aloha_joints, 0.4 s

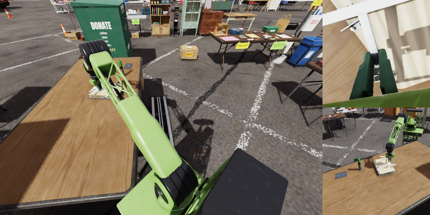R joints 6 61 64 0 55 -30, 1083 -103 77, 0 0 -100, 40 -91 0, 11. Torso joints 626. Base. Camera -1 138 790, 51 -49 -71, -70 -72 0
[0.101, 1.060, 1.118, 0.009, 0.967, -0.518, 0.11, 0.626, 0.000, 0.000, 0.000]

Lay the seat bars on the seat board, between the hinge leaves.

[0.129, 1.150, 0.910, 0.010, 1.078, -0.814, 0.00, 0.626, 0.000, 0.000, 0.000]
